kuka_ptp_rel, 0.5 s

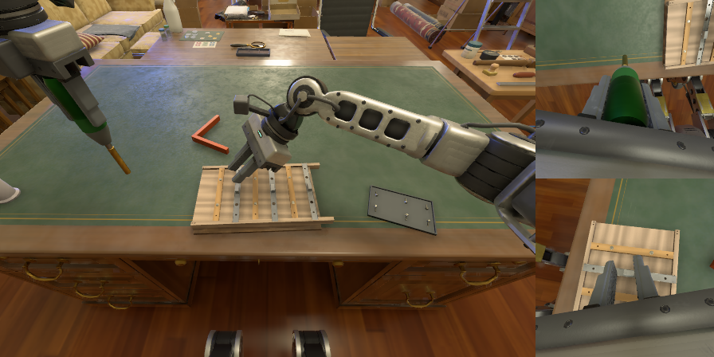R joints 68 22 -75 88 -82 64 -55, 434 66 108, -14 65 -75, 93 34 11, 23. L joints 109 60 -91 104 -77 103 27, 417 286 262, 0 0 -100, -31 -95 0, 38. Torso joints 355. Base. Head 0 50. Camera 117 0 463, 64 0 -77, 0 -100 0

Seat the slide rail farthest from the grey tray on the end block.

R: PTP_REL {A1 5.48, A2 -5.88, A3 -2.42, A4 -5.50, A5 -0.26, A6 9.68, A7 -13.89}
L: PTP_REL {A1 -0.02, A2 0.01, A3 -0.01, A4 -0.03, A5 -0.01, A6 -0.01, A7 -0.05}
L: GRIP(0.0)
